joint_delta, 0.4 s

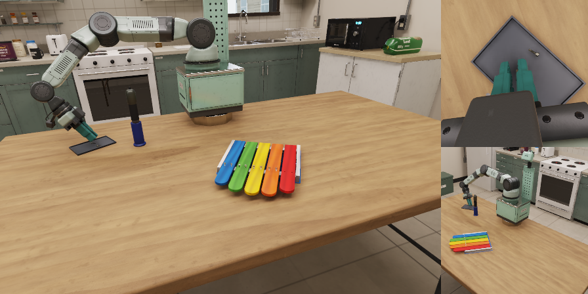R joints 99 81 32 61 -22 78 -150, 89 -515 33, 11 56 -82, 98 -20 -1, 11. Camera 1168 -337 431, -86 28 -43, 32 95 -4

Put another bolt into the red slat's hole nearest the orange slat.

R477553501408503586458500
